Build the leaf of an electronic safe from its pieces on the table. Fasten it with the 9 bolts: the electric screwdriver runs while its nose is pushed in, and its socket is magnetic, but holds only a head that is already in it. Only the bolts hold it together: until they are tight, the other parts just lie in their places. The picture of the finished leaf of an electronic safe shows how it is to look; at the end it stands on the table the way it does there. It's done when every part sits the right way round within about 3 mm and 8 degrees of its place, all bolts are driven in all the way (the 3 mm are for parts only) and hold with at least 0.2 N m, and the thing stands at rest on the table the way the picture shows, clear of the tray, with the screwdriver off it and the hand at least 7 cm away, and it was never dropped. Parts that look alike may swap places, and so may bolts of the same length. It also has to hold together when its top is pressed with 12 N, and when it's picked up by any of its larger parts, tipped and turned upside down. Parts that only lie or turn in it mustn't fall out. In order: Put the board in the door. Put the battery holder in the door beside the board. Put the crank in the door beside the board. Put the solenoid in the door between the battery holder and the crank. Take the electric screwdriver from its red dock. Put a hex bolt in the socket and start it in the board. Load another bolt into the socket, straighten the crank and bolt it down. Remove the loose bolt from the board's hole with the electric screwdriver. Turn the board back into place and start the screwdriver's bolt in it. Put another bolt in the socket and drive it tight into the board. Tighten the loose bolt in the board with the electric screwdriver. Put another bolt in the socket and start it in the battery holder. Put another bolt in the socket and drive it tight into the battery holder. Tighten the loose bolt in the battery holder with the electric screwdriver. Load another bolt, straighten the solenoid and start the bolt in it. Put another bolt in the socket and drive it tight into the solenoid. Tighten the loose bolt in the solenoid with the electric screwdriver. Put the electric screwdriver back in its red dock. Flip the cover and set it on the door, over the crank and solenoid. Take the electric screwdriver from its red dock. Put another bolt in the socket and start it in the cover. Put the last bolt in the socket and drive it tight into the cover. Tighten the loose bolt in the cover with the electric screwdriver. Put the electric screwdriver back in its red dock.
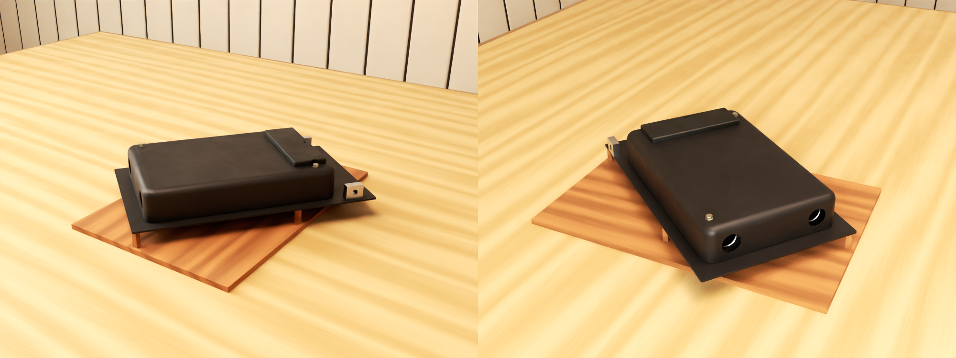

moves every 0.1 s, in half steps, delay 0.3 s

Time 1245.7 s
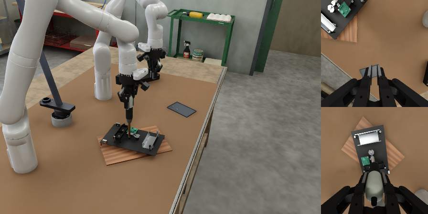C531 R475656508502600500456501410031e411542474 L500650575501600500448500585011e455539632

hold
R500502500
R498502500
hold
hold
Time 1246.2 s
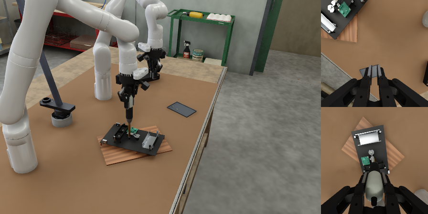C531 R475656508502600500456501410031e411542474 L500650575501600500448500585011e455539632

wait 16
R500504500
R500506500
R500508500
R500512500
R500514500
R500514500
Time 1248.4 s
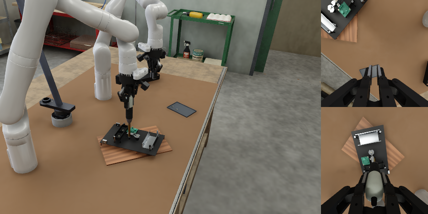C531 R475656508502600500456501410031e411542474 L500650575501600500448500585011e455539632

hold
hold
hold
hold
hold
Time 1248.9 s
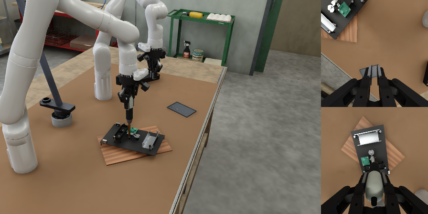C531 R475657508502600500456501410031e412542474 L500650575501600500448500585011e455539632

R498510500
hold
R498512500
hold
hold
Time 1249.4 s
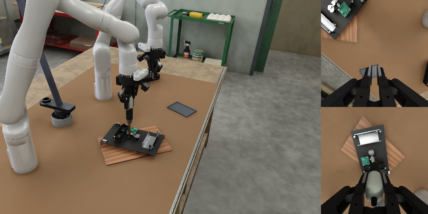C531 R475657508502600500456501410031e412542474 L500650575501600500448500585011e455539632

hold
hold
R498512498
hold
hold
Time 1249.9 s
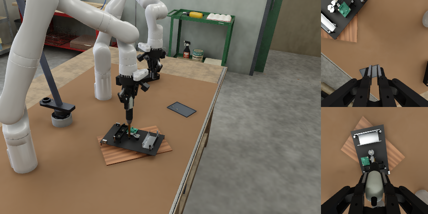C531 R475657508502600500456501410031e412542474 L500650575501600500448500585011e455539632

R500512500
hold
hold
hold
hold
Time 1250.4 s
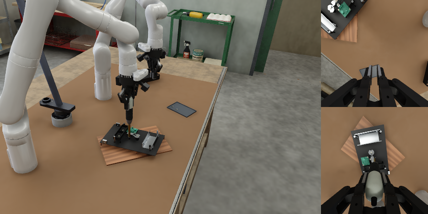C531 R475657508502600500456501410031e412542474 L500650575501600500448500585011e455539632

hold
hold
R498510498
R498506500
R498502500
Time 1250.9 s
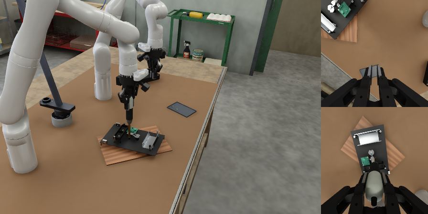C531 R475657508502600500456501410031e412542474 L500650575501600500448500585011e455539632

R500498500
R500496500
hold
hold
hold
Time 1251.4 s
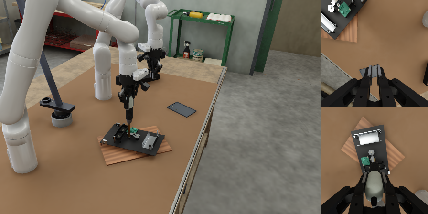C531 R475657508502600500456501410031e411542474 L500650575501600500448500585011e455539632

hold
hold
hold
hold
hold
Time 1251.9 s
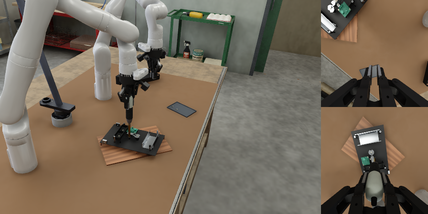C531 R475656508502600500456501410031e411542474 L500650575501600500448500585011e455539632

hold
hold
hold
hold
hold
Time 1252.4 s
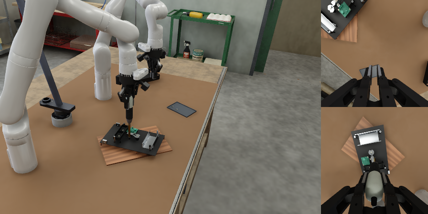C531 R475656508502600500456501410031e411542474 L500650575501600500448500585011e455539632

hold
hold
hold
hold
hold
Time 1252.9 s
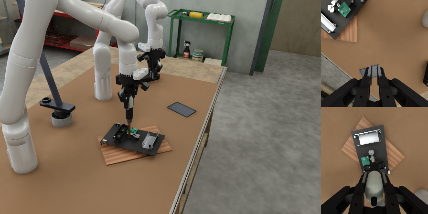C531 R475656508502600500456501410031e411542474 L500650575501600500448500585011e455539632

hold
hold
R500498500
R500494500
R500486502
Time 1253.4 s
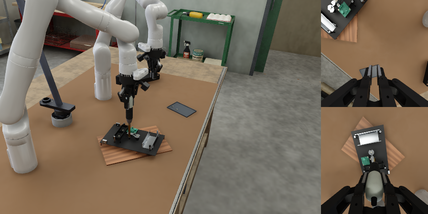C531 R475656508502600500456501410031e411542474 L500650575501600500448500585011e455539632

R503476508
R506472517
R507480525
R507492521
R506500519
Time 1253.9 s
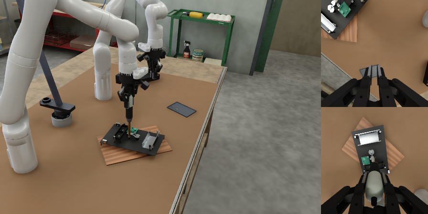C531 R475654508503600500456501410030e410542474 L500650575501600500448500585011e455539632

R505504511
R501504504
hold
R498502500
hold
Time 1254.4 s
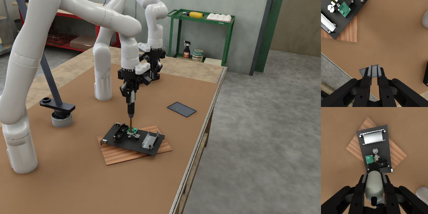C531 R477653513502600500456501410031e412543476 L500650575501600500448500585011e455539632

hold
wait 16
R502502500
R502504500
R500506500
R500504500
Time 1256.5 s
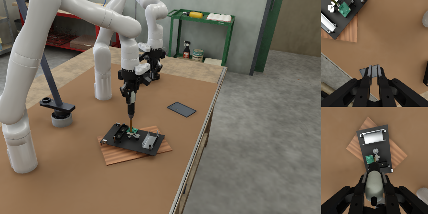C531 R477653513502600501456501410031e412543476 L500650575501600500448500585011e455539632

R500504500
R500504500
R500502500
R500502500
R500502500
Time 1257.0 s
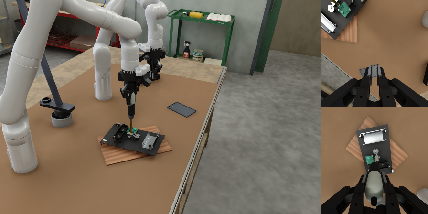C531 R477655513502600500456501410031e413543476 L500650575501600500448500585011e455539632

R500498500
hold
hold
hold
hold
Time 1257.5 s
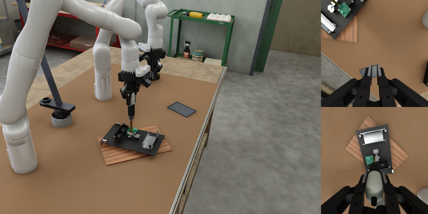C531 R477655513502600501456501410031e413543476 L500650575501600500448500585011e455539632

hold
hold
hold
hold
hold
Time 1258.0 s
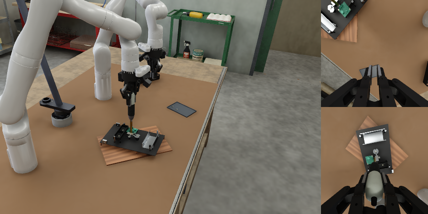C531 R477655513502600501456501410031e413543476 L500650575501600500448500585011e455539632

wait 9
R500502500
R500506500
R500512500
R498516500
R498514500
hold
R500510500
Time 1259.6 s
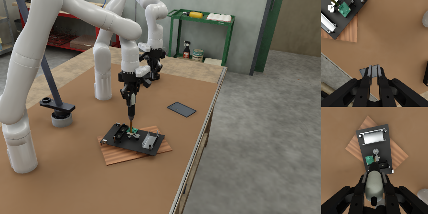C531 R477656513502600500456501410031e414543476 L500650575501600500448500585011e455539632

hold
hold
hold
R498510500
hold
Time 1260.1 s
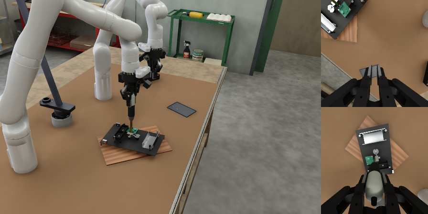C531 R477657513502600500456501410031e414544477 L500650575501600500448500585011e455539632

R498512500
hold
hold
R500512500
hold
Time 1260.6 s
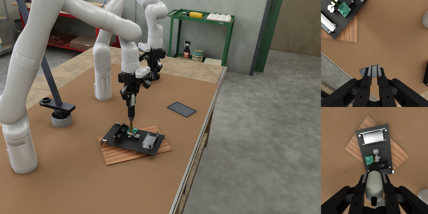C531 R477657513502600500456501410031e414544477 L500650575501600500448500585011e455539632

hold
R498512498
hold
hold
R500512500
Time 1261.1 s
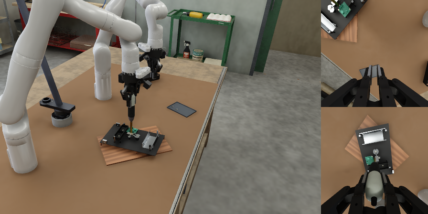C531 R477657513502600500456501410031e414544477 L500650575501600500448500585011e455539632

hold
hold
hold
hold
hold
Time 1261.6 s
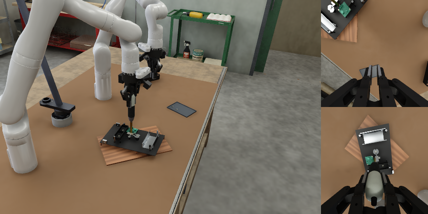C531 R477657513502600500456501410031e414544477 L500650575501600500448500585011e455539632

hold
hold
hold
R498506498
R498502498
R498498500
R500498500
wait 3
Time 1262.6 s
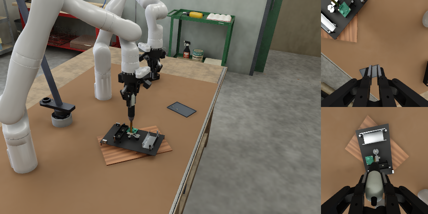C531 R477657513502600501456501410031e414544476 L500650575501600500448500585011e455539632

hold
R498500500
hold
hold
hold
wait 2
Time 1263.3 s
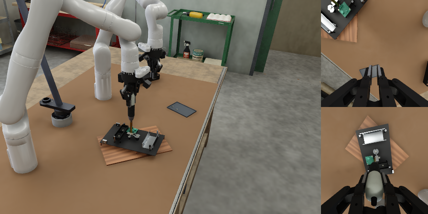C531 R477656513503600501456502410031e413543476 L500650575501600500448500585011e455539632

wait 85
R500496500
R500490498
R500478498
R499462494
R498456484
R499456466
R497460443
R496466423
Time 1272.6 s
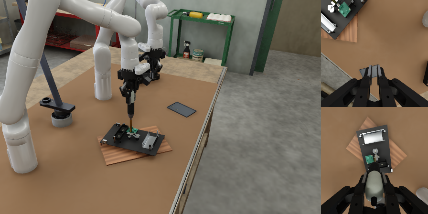C531 R476652512502600501456501410031e412543476 L500650575501600500448500585011e455539632

R492472410
R491472404
R491474402
R491476402
R489478402
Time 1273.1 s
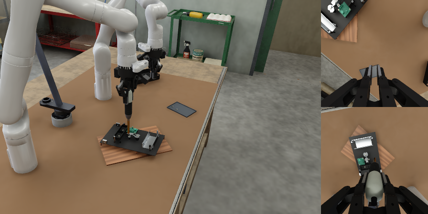C531 R475643494502600501456502410031e404539468 L500650575501600500448500585011e455539632

R491476402
R489474400
R489476402
R491478402
R491484400
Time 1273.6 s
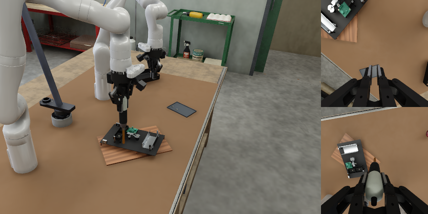C531 R473637468502600501456502410031e396537462 L500650575501600500448500585011e455539632

R491490398
R491494398
R493496400
R493498400
R491500398498500500500
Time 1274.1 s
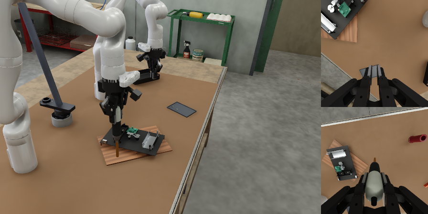C531 R471633442502600501456502410031e393536457 L500650575501600500448500585011e455539632

R489502398
R491498398
R491498398
R491500398
R491500400
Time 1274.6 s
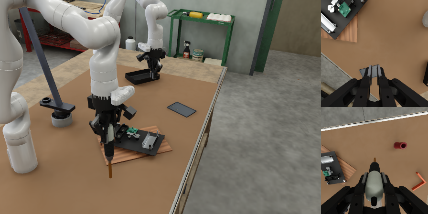C531 R468633416502600500456501410031e397537451 L500650575501600500448500585011e455539632

R491498400
R491500402
R489504414
R493514430
R496526451
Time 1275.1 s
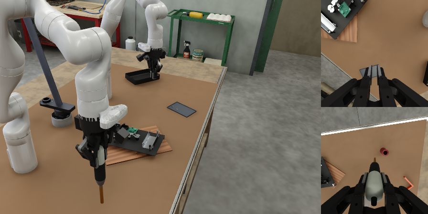C531 R466633389502600500456501410031e404541441 L500650575501600500448500585011e455539632

R498538471
R500550488
R501556496
R500562500
R500560502
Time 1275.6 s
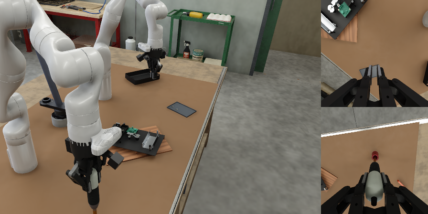C531 R465639375502600500456501410031e409546431 L500650575501600500448500585011e455539632

R500556502
R500546502
R498532502
R498518500
R500510500
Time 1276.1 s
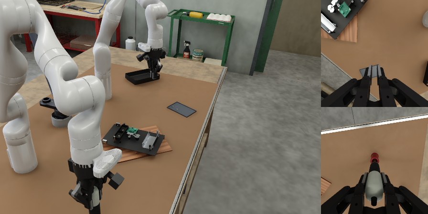C531 R465655375502600500456501410031e412548429 L500650575501600500448500585011e455539632

hold
hold
hold
hold
hold
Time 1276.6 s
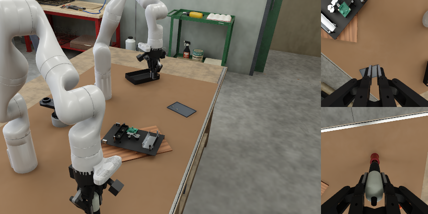C531 R465660375502600500456501410031e413549428 L500650575501600500448500585011e455539632

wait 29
R500502498
R500506498
R500510500
R500510500
R500508500
R500508500
R500508500
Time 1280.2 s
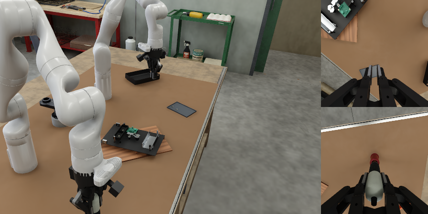C531 R465661375502600500456501410031e414549428 L500650575501600500448500585011e455539632

R500510500
R500508500
R502504500
R500502500
R500502500
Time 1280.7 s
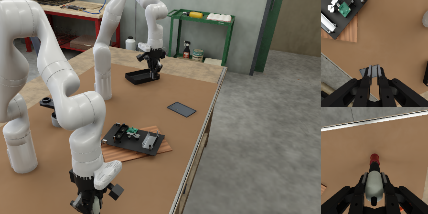C531 R465664375502600500456501410031e415550427 L500650575501600500448500585011e455539632

R500504500
R500504500
R500502500
R500504500
R500498500500500500500
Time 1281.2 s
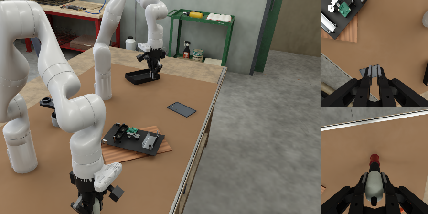C531 R465665375502600500456501410031e415550427 L500650575501600500448500585011e455539632

hold
hold
hold
hold
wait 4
R500500500500500500526
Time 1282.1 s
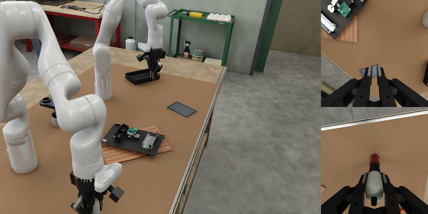C531 R465665375502600500456501410031e415550426 L500650575501600500448500585011e455539632

hold
hold
hold
hold
hold
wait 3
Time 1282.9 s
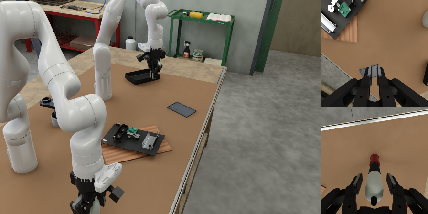C531 R465665375502600500456501410057e415550426 L500650575501600500448500585011e455539632

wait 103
L500500500500500500511
R500498500 L499502506500496500500
R502492500 L496504518500488500500
R502480500 L491508537500474500500
R500466500 L486514557500458500500
R500448498 L480520576500444500500
R500432500 L478524590498434500500
R499418504500498500500 L475524598498428500500
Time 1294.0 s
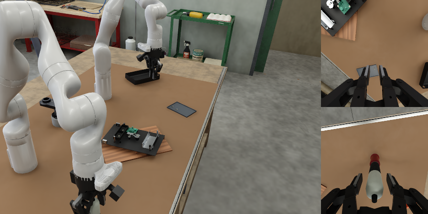C531 R465664375502600500456501410057e415550427 L499651578501600500440500580022e451538632

R501412510500496500500 L476524602500426502500
R503422525500488500500 L477522600500428502500
R506440545500476500500 L477522600500428500500
R507464570502462502500 L475522600500428500500
R507480588502452502500 L475524600500428500500
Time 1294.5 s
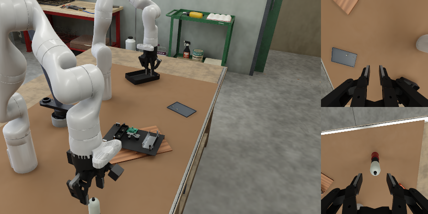C531 R465645376503600500457501410057e410546431 L493657602500600500406500533022e432534627

R505490600500448502500 L475524600500428502500
R509494602500446502500 L475524598502428502500
R510494604500444502500 L477526598502428502500
R509494602500444502500 L477526598502428500500
R509492602500444500500 L477526600502428500500
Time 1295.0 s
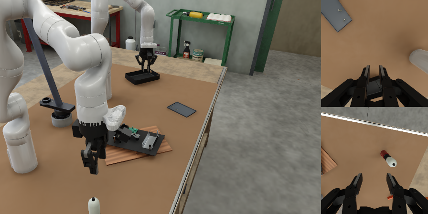C531 R466636394502600501490501400057e403541440 L486663628499600499405499468022e426534623

R509496602500446500500 L477524600502428502500
R507496602500446500500 L478524602502428502500e519508555
R506494604500446502500 L476524602504428503500
R507494596500448502500 L475524600504428503500
R507496586502454502500 L475524600502428502500
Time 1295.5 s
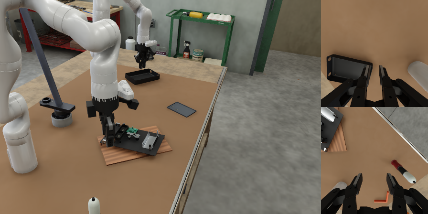C531 R468634421501600500540500408057e396537448 L480670654499600498445497416022e430535631

R505498565502466500500 L477524600502428502500
R504498545500476500500 L478524602502428502500
R503498523500486500500 L479526598502430502500
R501500508 L480528592502434502500
L484532577504444503500
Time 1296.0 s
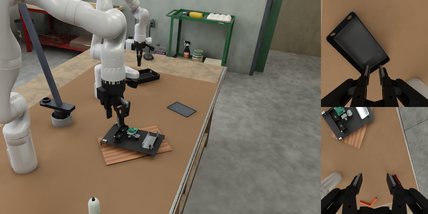C531 R470633445500600500575500433057e393536453 L473677680498600497509497400022e435538647

R500500500 L488536557504458503500
L494538533502476502500
L498536518502490500500
L499532504
L500522500
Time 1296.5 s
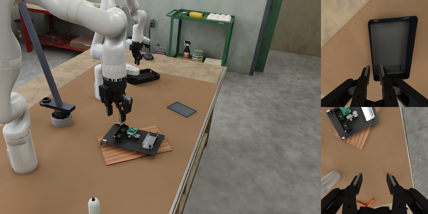C531 R470633448500600500579500438057e393536453 L467685702498600497560499420022e441544662

L502512500500500500500
L500504500
hold
hold
hold
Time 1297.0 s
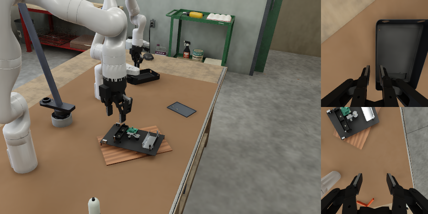C531 R470633448500600500578500438057e393536453 L467692704498600497563499423022e444548667

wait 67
L500500500500500500492
L500504498
L502508498
L503518496
L503528496
L501534494e506518527
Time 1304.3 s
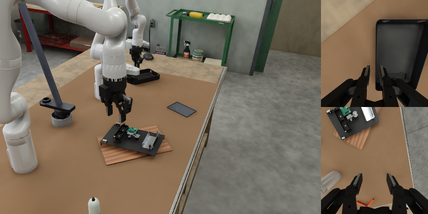C531 R470633448500600500578500438057e393536453 L467692704498600497563499423018e444548667

L499536496498500500500
L498530498
L500526498
L500516500
L500510500
